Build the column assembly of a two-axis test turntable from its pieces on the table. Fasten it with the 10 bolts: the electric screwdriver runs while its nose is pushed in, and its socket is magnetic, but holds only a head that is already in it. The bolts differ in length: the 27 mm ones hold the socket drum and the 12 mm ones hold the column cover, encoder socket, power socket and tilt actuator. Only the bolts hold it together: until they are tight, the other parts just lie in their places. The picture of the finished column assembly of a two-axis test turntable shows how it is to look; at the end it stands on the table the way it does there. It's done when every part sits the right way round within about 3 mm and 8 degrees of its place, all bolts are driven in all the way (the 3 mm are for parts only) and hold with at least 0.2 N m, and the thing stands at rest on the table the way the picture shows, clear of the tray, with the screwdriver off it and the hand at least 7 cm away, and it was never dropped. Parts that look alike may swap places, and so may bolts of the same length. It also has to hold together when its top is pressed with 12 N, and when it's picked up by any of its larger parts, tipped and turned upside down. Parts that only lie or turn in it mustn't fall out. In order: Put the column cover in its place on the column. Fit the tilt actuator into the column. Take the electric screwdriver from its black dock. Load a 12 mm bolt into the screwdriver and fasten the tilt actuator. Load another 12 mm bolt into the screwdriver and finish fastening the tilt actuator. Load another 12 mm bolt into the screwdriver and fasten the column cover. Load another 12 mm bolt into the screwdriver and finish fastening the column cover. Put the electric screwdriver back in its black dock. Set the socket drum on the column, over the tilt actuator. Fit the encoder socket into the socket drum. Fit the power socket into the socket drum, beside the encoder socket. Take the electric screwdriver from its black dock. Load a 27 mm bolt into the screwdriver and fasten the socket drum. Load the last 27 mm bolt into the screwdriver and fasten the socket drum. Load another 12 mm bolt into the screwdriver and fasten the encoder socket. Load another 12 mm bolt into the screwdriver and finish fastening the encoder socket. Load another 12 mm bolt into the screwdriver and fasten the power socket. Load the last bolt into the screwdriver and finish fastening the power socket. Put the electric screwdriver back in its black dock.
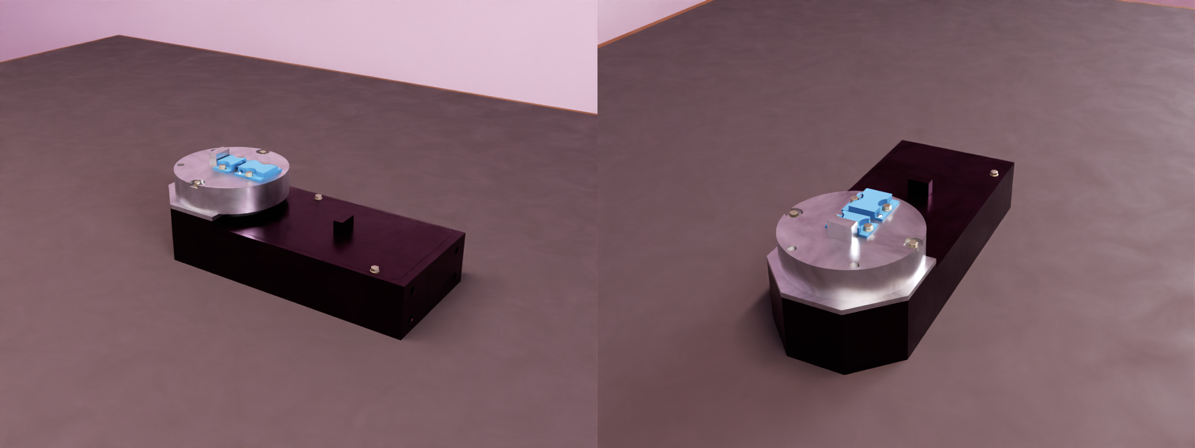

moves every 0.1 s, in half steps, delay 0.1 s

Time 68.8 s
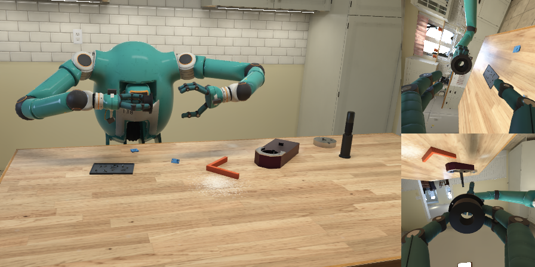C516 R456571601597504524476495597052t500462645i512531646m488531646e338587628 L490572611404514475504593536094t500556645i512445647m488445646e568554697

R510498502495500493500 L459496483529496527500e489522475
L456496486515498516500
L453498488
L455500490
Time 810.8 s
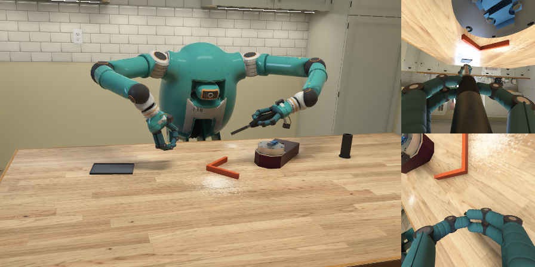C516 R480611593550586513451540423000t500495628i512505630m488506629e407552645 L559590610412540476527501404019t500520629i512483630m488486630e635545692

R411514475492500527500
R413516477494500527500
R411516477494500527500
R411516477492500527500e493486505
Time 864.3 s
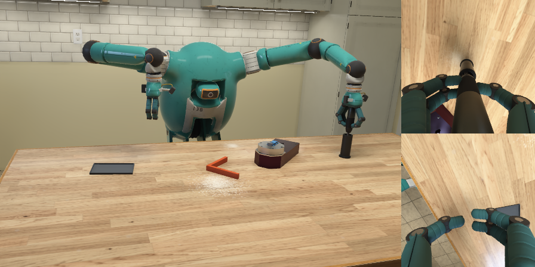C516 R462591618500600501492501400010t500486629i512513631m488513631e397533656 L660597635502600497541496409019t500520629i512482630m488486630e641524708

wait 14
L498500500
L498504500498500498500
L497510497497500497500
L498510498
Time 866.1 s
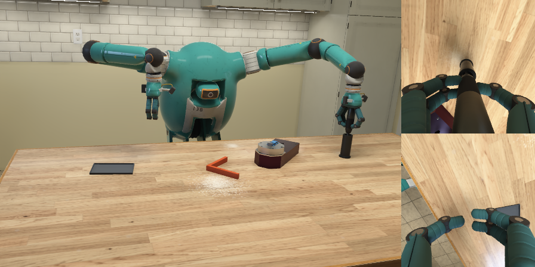C516 R462591618500600501492501400010t500486629i512513631m488513631e397533656 L660598635503600496541495409019t500520629i512482630m488486630e641524708

L500508500
L500508500
L500512502
L500512500
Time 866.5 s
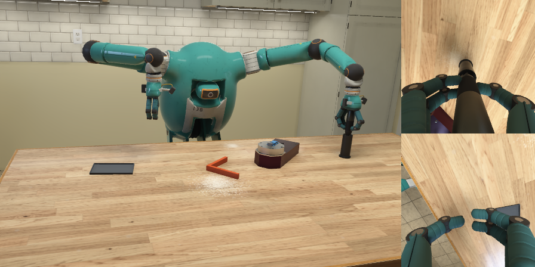C516 R462591618500600501492501400010t500486629i512513631m488513631e397533656 L659601635503600495541494409019t500520629i512482630m488486630e641525708

L500510500
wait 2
L500502500
hold
Lt500491496i500510495m500506497
Lt500497499i500503499m500502499
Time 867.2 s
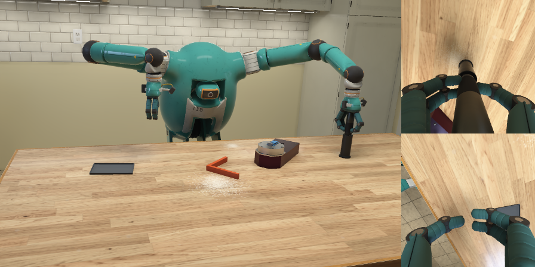C516 R462591618500600501492501400010t500486629i512513631m488513631e397533656 L659602635503600495541494409019t500520629i512482630m488486630e641526708

Lt500501500i500499500m500499500
Lt500502500i500498500m500498500
Lt500503500i500496500m500496500
Lt500504500i500495500m500494500
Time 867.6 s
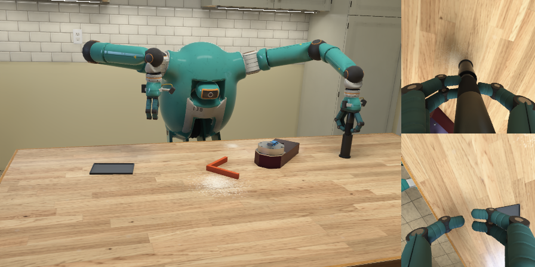C516 R462591618500600501492501400010t500486629i512513631m488513631e397533656 L659602635503600495541494409023t500523629i512481630m488484630e641526708

Lt500513501i500486501m500482500
Lt500512503i500484504m500478504
Lt500508503i500490503m500477504
Lm500493503
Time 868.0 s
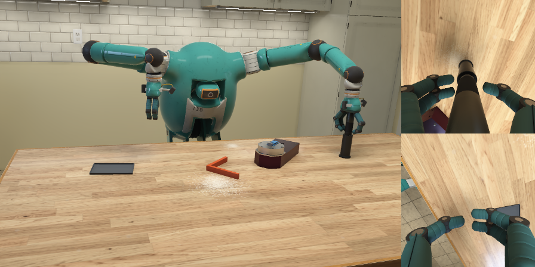C516 R462591618500600501492501400010t500486629i512513631m488513631e397533656 L659603635503600495541494409050t500534631i512467632m488467632e641526708

L500500500m500501501
Lm500505500
hold
hold
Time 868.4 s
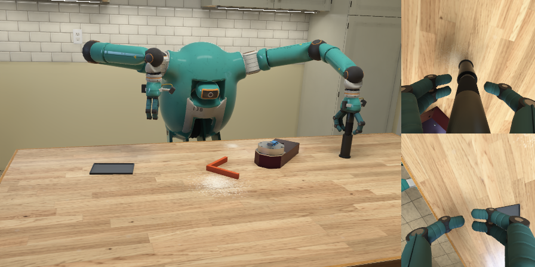C516 R462591618500600501492501400010t500486629i512513631m488513631e397533656 L659603635503600495541494409053t500535633i512466633m488465633e641526708

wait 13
L500498500
L500492500e496490499
L500478500
L500460500
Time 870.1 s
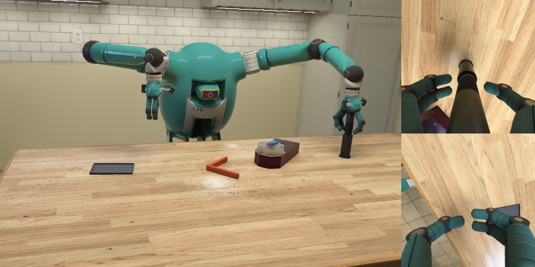C516 R462591618500600501492501400010t500486629i512513631m488513631e397533656 L659601635503600495541494409052t500535632i512466633m488466633e641525708

L502442500
L502426502
L500414502
L500410500
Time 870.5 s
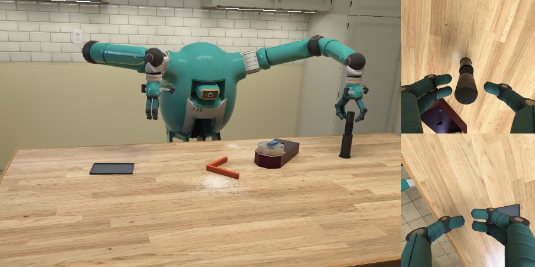C516 R462591618500600501492501400010t500486629i512513631m488513631e397533656 L660587635503600495541494409052t500535632i512466633m488466633e640521710

L500418498
L498440498
L500464500
hold
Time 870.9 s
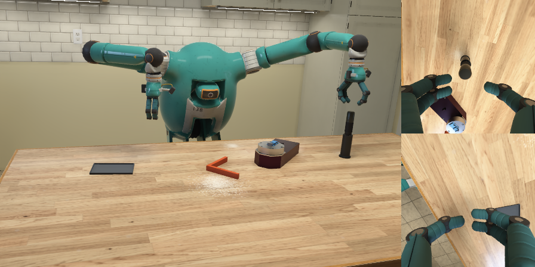C516 R462591618500600501492501400010t500486629i512513631m488513631e397533656 L659572635503600495541494409052t500535632i512466633m488466633e639517710

hold
hold
L500500500
hold
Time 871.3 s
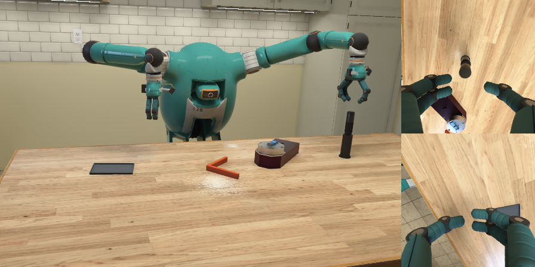C516 R462591618500600501492501400010t500486629i512513631m488513631e397533656 L660571635503600495541494409052t500535632i512466633m488466633e639516710

hold
hold
hold
hold
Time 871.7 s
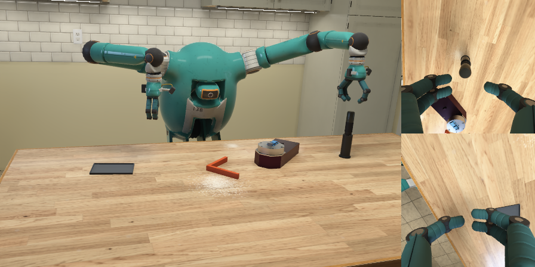C516 R462591618500600501492501400010t500486629i512513631m488513631e397533656 L660571635503600495541494409052t500535632i512466633m488466633e638516710

done
